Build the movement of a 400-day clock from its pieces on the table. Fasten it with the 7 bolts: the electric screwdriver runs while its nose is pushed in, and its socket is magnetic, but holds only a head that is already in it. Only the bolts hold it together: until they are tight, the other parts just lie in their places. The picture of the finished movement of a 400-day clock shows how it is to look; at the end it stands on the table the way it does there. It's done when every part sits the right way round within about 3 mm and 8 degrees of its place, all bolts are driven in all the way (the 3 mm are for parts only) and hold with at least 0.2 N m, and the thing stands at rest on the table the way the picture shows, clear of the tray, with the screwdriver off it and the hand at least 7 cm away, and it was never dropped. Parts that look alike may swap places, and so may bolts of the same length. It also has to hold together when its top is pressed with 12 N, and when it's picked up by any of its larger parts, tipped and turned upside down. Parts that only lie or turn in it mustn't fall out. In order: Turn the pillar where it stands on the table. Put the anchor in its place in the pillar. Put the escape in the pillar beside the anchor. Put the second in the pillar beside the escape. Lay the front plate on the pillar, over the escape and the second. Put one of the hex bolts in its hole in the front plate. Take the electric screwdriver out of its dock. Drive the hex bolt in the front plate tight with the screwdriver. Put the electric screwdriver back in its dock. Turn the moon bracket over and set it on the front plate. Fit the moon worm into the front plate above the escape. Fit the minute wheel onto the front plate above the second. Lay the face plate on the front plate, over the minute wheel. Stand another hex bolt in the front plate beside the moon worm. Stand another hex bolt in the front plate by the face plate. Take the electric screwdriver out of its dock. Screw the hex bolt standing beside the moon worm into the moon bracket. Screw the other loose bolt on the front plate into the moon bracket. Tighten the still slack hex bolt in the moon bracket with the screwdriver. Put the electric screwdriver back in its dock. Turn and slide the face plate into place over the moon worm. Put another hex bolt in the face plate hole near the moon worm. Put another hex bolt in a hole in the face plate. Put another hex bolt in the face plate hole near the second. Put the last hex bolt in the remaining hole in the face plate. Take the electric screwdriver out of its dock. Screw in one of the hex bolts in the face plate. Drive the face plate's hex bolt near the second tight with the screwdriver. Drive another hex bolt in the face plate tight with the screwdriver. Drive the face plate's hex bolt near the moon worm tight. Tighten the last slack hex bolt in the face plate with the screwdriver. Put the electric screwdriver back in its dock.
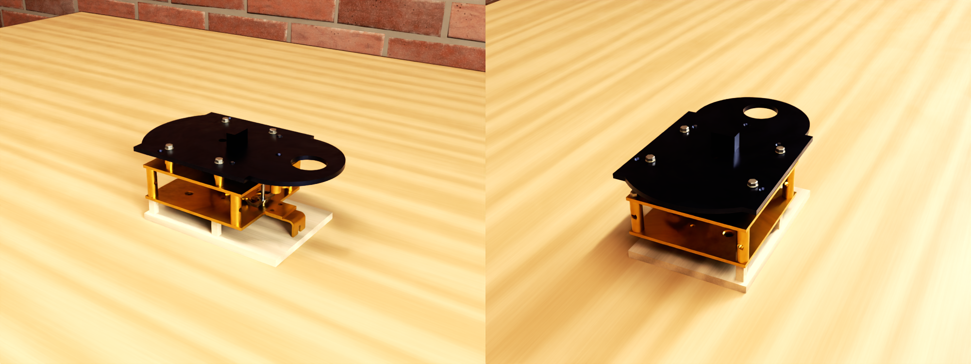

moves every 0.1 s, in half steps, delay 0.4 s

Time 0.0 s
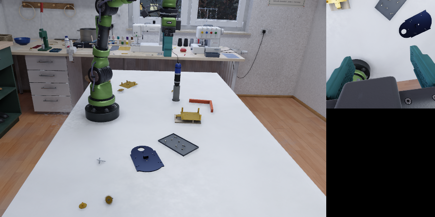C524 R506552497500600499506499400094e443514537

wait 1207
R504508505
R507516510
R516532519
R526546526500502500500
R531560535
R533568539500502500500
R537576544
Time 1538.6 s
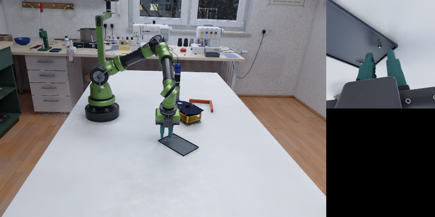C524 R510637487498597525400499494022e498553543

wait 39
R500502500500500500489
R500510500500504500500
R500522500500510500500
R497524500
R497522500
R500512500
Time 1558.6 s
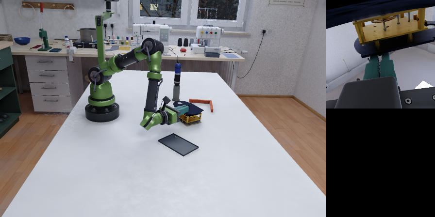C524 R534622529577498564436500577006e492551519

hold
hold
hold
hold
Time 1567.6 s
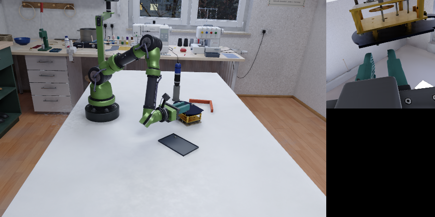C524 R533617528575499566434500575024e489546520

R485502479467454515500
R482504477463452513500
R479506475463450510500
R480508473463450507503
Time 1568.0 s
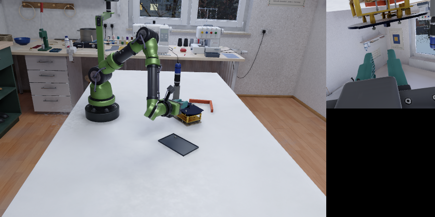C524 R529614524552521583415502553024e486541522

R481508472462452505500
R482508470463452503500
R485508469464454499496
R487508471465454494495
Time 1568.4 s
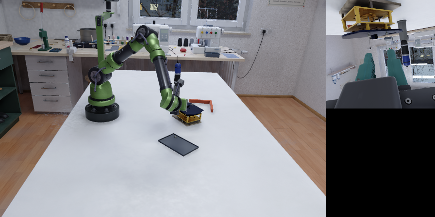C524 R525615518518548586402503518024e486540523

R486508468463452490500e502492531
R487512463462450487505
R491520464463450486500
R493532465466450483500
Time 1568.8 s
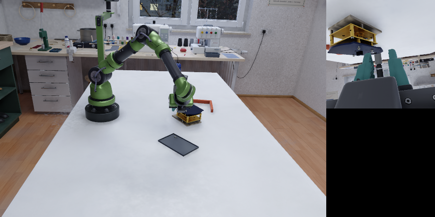C524 R521616512489570570402502482027e486540526

R493546465470454480500
R496554465472458480500
R498560469477462481500
R499558477480466480500
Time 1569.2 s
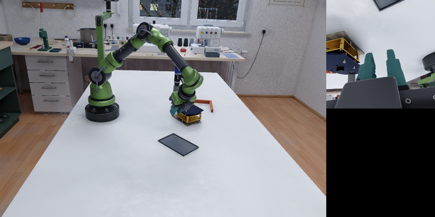C524 R519620504475588541416502446022e486537533

R499544484486474485500
R500526490491484491500
R499512494495492496500
hold
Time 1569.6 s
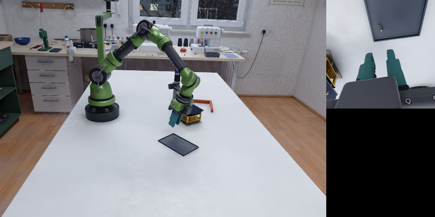C524 R518632497480597517436500423022e485536537

R500500500498500499500
hold
hold
hold
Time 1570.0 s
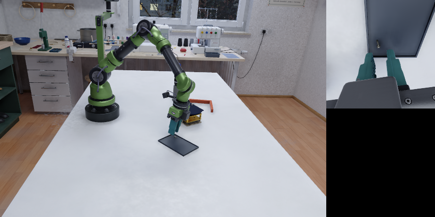C524 R517637495484598509445499416022e485536537

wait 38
R500502500500500500489
R500512500
R499524502
R499526502
R500522500
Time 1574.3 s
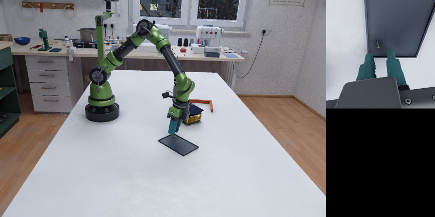C524 R518637495485598508445499416022e485536537

R500512500
hold
hold
hold
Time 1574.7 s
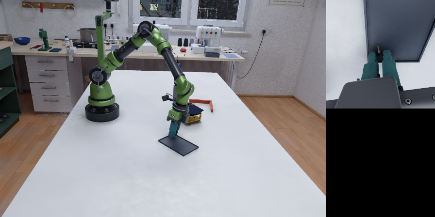C524 R517642495485598508445499416011e487538537

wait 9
R502504501500500500489
R502502501
hold
hold
hold
hold
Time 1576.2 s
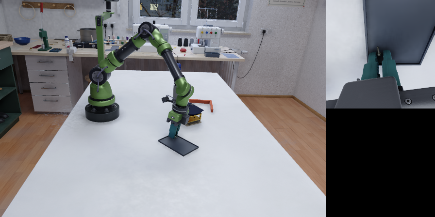C524 R517642495485598509445499416010e487538537

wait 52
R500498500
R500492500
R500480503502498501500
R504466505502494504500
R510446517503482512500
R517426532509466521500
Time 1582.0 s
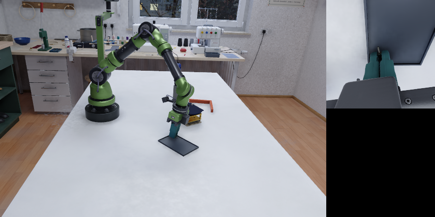C524 R518642495485598509445499416006e487538537

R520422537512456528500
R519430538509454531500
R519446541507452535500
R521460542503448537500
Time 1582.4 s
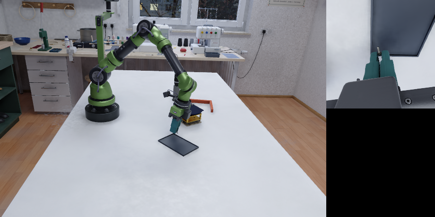C524 R519633498478597509454498411006e485536539

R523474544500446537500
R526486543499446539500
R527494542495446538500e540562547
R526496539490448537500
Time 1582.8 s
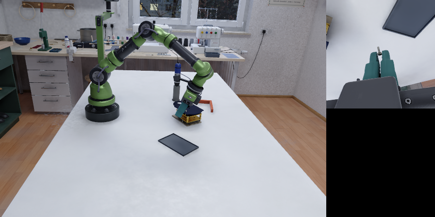C524 R524619506453588502488497401007e490540542

R527494537487448535500
R529494536484448533500
R533494536480446530500
R536494539478446531500
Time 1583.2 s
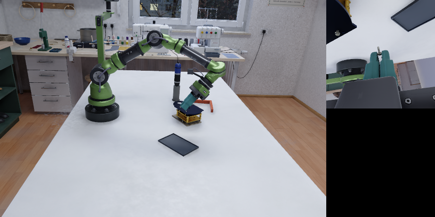C524 R529615516434572477529496404006e497552551

R538494540473446530500
R536496539473448527500
R537500537472450522500
R539504535473452517500
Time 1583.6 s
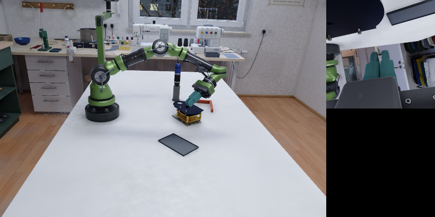C524 R536614524435550442565496424006e500563565

R534510532475458514500
R526518526480466510500
R518524516486478505500
R508526506
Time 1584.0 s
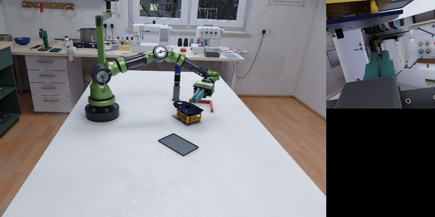C524 R545613532457524413589498455006e497571578

R502520501500498500500
R500514500
hold
hold
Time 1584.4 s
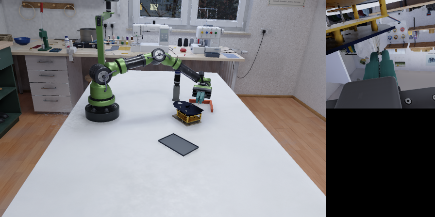C524 R550617537475509404597500475006e496576583

hold
hold
hold
hold
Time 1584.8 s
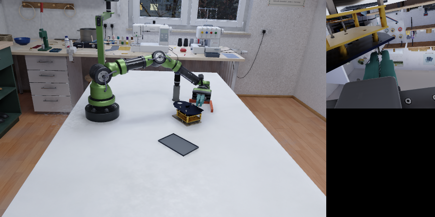C524 R550620537476510404597500476006e496577583

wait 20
R500502500
R500504500
R499506502502502501500
R500506503
hold
R500500500
hold
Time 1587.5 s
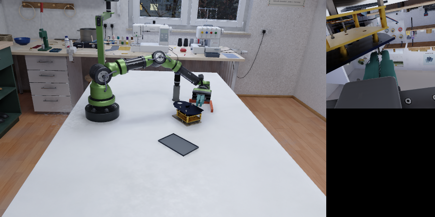C524 R550620537475510404597500475006e497578583

hold
hold
hold
hold
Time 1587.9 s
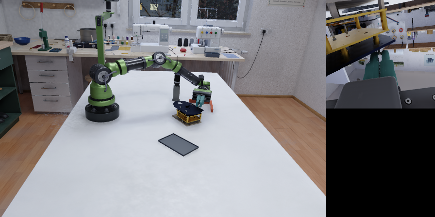C524 R550621537475511404597501475006e497578583

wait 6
R500502500
R500506500
R499510502
R499508502
hold
hold
hold
hold
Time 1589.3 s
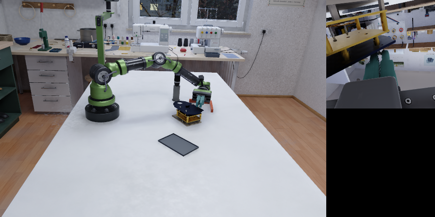C524 R550621538475510404597500475006e497579583

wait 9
R499506502
R500502500
R500498500500500500500
R500496500
hold
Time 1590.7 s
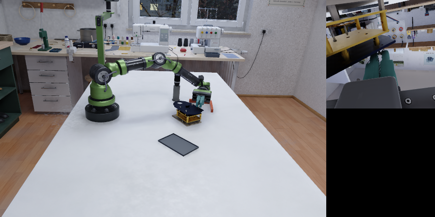C524 R550621538475510404597500475006e497579583

hold
hold
hold
hold
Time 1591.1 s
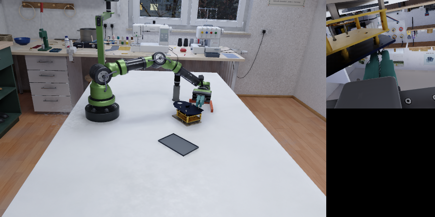C524 R550621538475510404597500475006e497579583

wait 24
R500500500502502501500
hold
hold
hold
hold
hold
hold
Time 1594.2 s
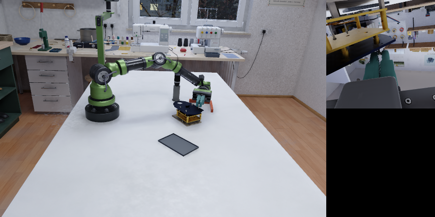C524 R550621538474510404597501474006e497579583

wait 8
R500502500
R499504502
R499506502
R499506502
hold
hold
hold
hold
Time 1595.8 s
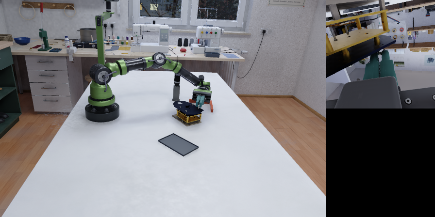C524 R550621538474510404597501474006e497580583

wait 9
R500502500
R500498500500500500500
R500496500
hold
hold
hold
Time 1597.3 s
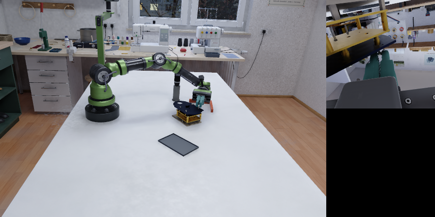C524 R550621538474510404597501474006e497580583

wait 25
R501500498503500500500
hold
hold
hold
hold
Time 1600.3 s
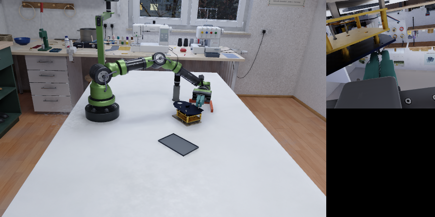C524 R550621538474510404597501474006e497579583

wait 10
R500502500
R500506500
R500508500
R500506500
hold
hold
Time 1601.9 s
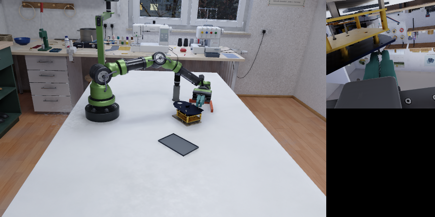C524 R550621538474511404597501474006e497579583

hold
hold
hold
hold
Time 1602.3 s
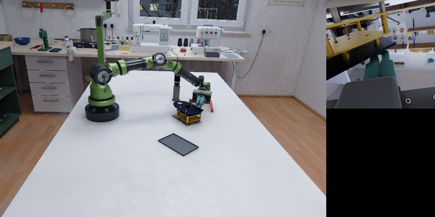C524 R550622537474511404597501474006e497580583

hold
hold
hold
hold
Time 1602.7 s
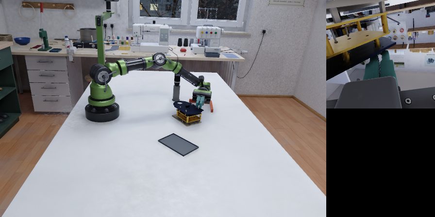C524 R550622537474511404597501474006e497580583

hold
hold
hold
hold
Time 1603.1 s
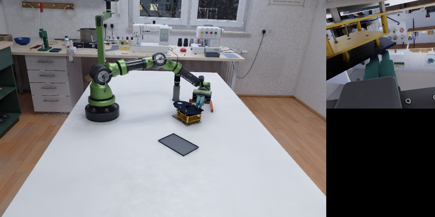C524 R550622537474511404597501474006e497580583

R500502503
hold
hold
hold
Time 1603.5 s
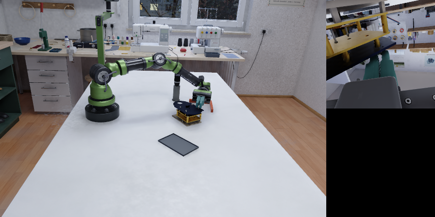C524 R550622537474511404597501474006e497580583

hold
hold
hold
hold
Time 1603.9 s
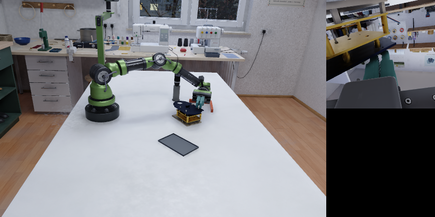C524 R550622538474510404597501474006e497580583

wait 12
R500500503500500500518
hold
hold
hold
hold
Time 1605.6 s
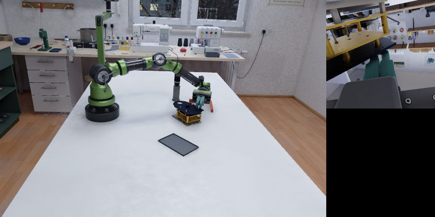C524 R550622538474510404597501474006e497580583

hold
hold
hold
hold
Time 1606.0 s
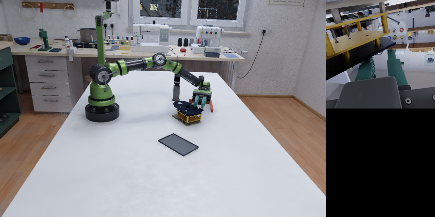C524 R550622538474510404597501474024e497580583

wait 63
R500490500
R499478502500500500540
R501466508500500500540
R505460516500500500540
R504472515500500500540
R503490507500500500540
R502498501500500500532
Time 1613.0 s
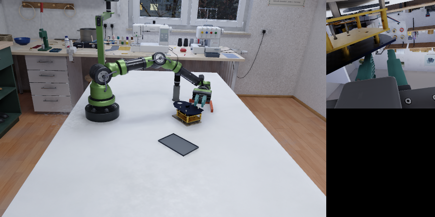C524 R550619538474510404597501474024e496578584

R500500500
hold
hold
hold
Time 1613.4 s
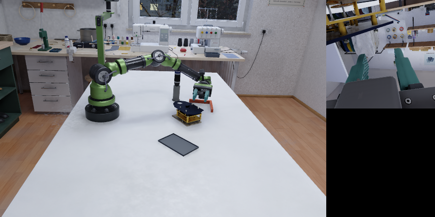C524 R551614541474511404597501474059e496577585

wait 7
R500500500503500500500
R498500503509500501500
R496498509518500506500
R494498518527500507500e490464500
R494498525536498509500
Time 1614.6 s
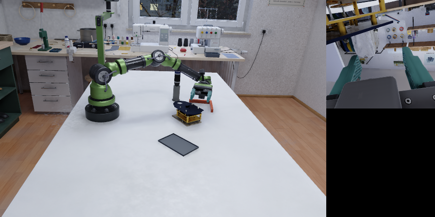C524 R551614541474511404597501474070e495577585

R490496537545494510500
R488494548553490512500
R486488564559488511500e471420486
R484482577563484509500
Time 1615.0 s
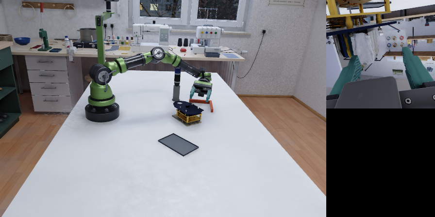C524 R550614543474525407596509475070e494569584

R480474592564478507500
R474462600565476505500
R469452608563472501500e444420472
R465444610560472499500
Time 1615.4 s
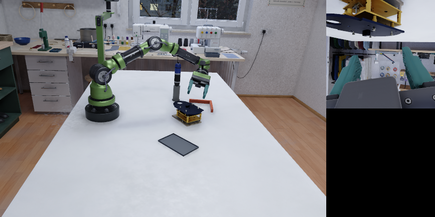C524 R547612555477558422597524490070e488552580

R460440607556472498500
R458436598551472495500
R457436587544474494500
R459442574538478495500
